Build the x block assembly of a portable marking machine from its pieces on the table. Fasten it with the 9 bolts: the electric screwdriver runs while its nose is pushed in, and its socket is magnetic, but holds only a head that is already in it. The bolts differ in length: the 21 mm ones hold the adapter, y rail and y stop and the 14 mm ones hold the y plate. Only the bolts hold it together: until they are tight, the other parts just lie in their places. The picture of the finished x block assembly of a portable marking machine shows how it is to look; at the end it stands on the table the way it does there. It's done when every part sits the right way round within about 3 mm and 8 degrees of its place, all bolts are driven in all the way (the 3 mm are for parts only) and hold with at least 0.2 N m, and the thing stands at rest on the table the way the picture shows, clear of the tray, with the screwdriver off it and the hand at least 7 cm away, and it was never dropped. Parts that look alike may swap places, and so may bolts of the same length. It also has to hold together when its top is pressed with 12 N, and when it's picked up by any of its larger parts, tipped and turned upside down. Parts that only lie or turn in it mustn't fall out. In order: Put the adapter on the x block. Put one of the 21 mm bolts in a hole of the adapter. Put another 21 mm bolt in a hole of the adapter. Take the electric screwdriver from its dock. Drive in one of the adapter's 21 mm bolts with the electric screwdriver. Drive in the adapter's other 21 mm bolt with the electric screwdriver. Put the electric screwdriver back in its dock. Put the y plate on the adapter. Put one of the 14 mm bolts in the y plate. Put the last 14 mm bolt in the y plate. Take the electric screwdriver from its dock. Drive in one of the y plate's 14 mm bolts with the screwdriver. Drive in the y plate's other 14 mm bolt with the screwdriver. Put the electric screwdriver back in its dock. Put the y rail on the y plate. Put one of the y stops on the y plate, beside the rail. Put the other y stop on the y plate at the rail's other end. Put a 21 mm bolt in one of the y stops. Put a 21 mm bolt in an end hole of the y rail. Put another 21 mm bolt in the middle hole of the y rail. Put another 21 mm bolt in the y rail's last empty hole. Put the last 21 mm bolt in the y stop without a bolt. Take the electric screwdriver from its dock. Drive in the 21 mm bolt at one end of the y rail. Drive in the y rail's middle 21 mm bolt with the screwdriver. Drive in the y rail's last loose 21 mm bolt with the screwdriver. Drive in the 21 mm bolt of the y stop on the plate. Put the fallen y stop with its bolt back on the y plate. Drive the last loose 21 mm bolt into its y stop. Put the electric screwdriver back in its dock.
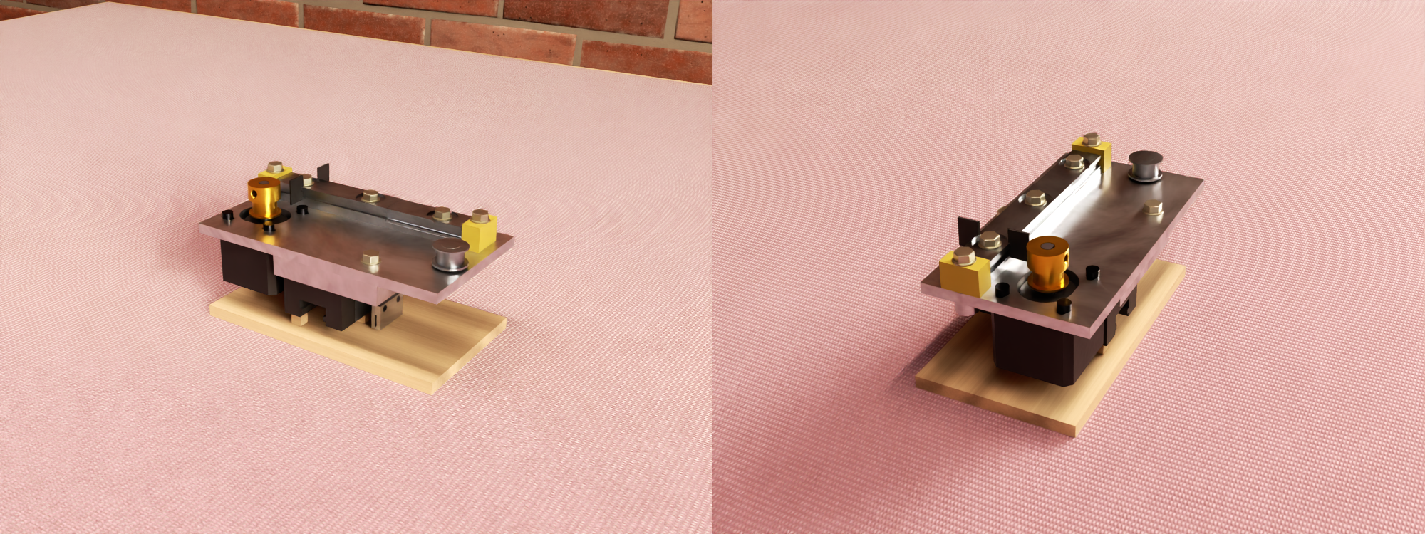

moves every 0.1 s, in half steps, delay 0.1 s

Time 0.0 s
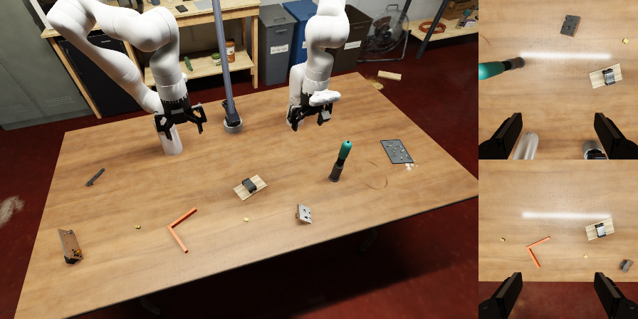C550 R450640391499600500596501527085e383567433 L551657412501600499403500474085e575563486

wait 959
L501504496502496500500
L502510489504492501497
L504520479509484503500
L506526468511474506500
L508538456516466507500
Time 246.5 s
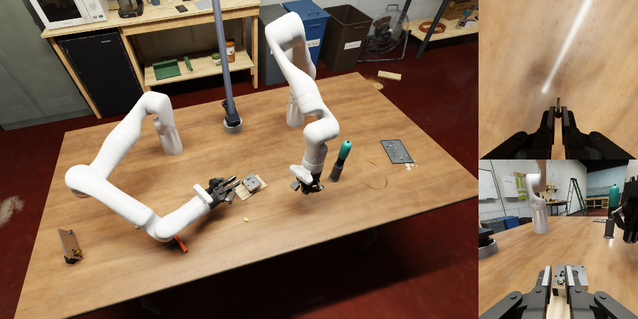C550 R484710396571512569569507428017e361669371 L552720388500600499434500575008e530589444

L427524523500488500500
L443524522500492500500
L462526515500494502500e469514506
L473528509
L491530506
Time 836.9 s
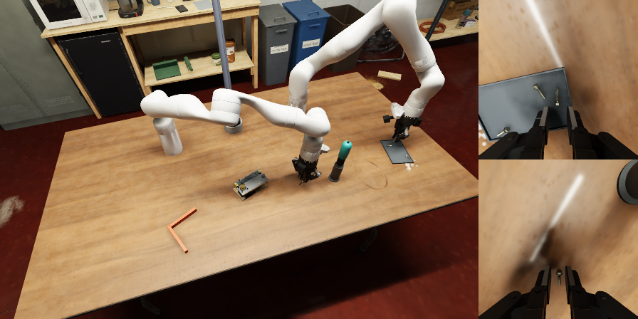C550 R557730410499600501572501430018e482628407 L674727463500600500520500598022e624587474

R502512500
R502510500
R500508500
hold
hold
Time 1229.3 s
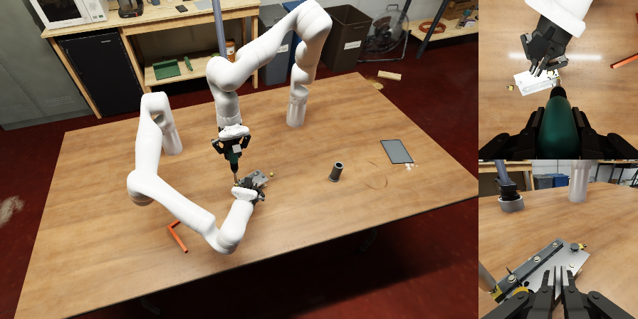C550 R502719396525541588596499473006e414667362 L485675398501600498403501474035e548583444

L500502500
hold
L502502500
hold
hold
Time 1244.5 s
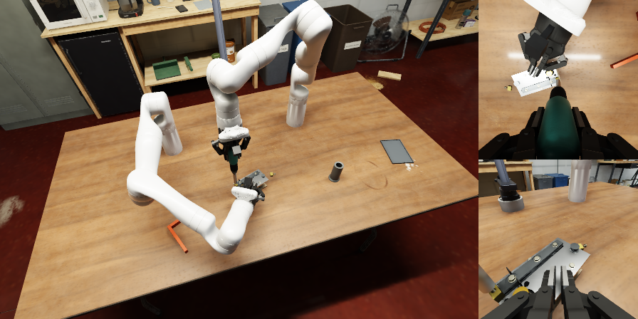C550 R502719396525541588596499473006e414667362 L484676399501600498403500474035e548584444

L504514499
L500512500
L500512500
L500514498
L500516500
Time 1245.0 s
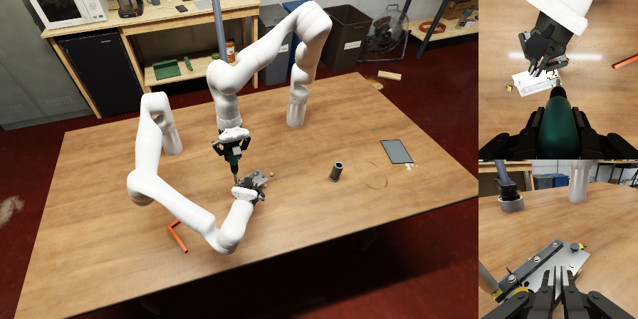C550 R502719396525541588596499473006e414667362 L485677399501600499403501474035e548584444

hold
L502514500
hold
hold
hold
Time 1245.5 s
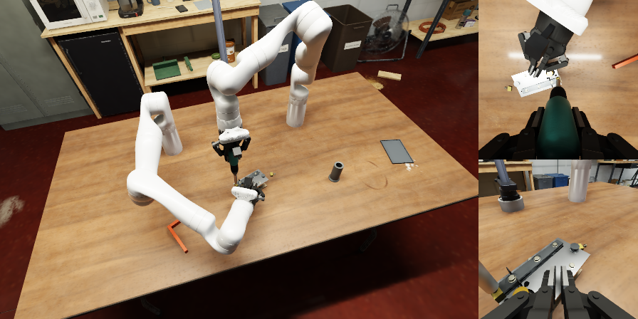C550 R502719396525541588596499473006e414667362 L485678398501600499403501474035e548584443

hold
hold
hold
L500514500
L500516500
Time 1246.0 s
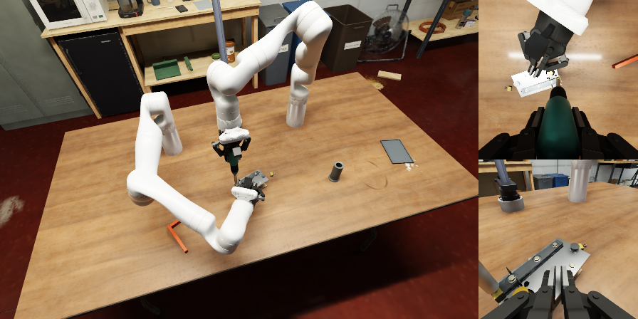C550 R502719396525541588596499473006e414667362 L485678398501600499403501474035e548584443

hold
hold
L502516498
hold
L502518500
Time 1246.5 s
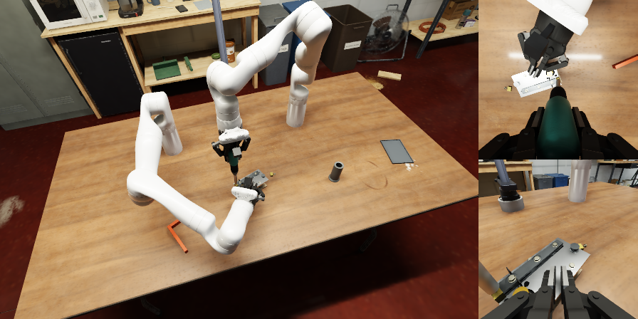C550 R502719396525541588596499473006e414667362 L485678398501600499403501474035e548584443

hold
hold
hold
hold
hold
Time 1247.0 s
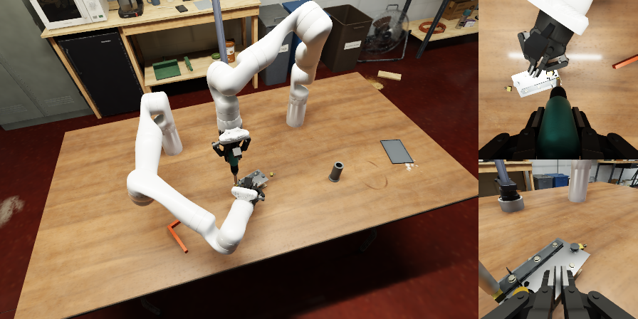C550 R502719396525541588596499473006e414667362 L485678399501600499403501474035e548584443

hold
hold
hold
L502516500
hold
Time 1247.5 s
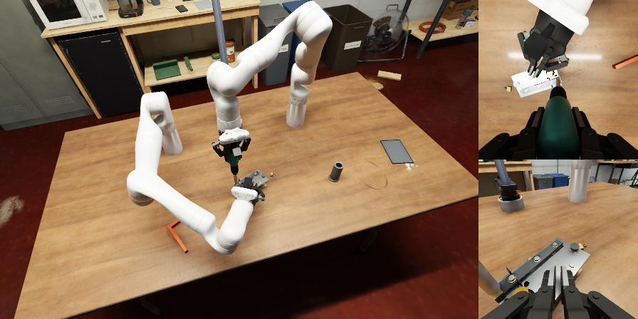C550 R502719396525541588596499473006e414667362 L485678399501600499403501474035e548584443

hold
L502516498
hold
hold
L502516500
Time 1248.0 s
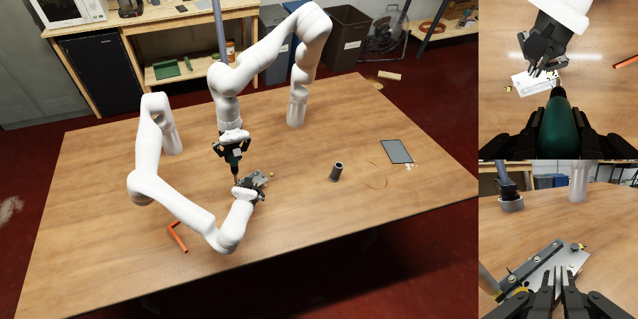C550 R502719396525541588596499473006e414667362 L485679398501600499403501474035e548584443

hold
hold
L502516500
hold
hold
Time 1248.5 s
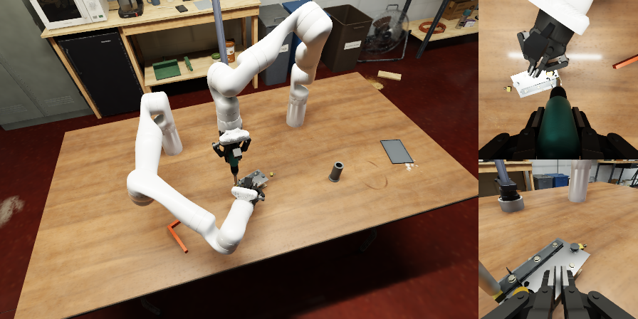C550 R502719396525541588596499473006e414667362 L485679398501600499403501474035e548584443

L502516500
hold
L502516500
hold
L502518500
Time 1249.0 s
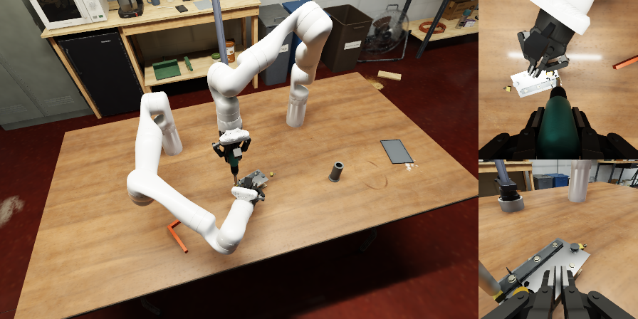C550 R502719396525541588596499473006e414667362 L485679399501600499404501473035e548584443

hold
hold
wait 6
Le492498503
hold
hold
